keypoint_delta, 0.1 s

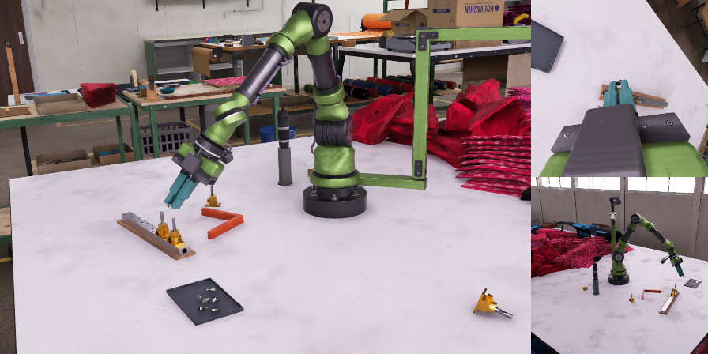R -212 398 1185, -59 80 -11, -77 -51 38, 8. Camera 540, -1 29 96, 100 4 0

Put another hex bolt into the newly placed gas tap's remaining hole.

R487496518506503501523518506
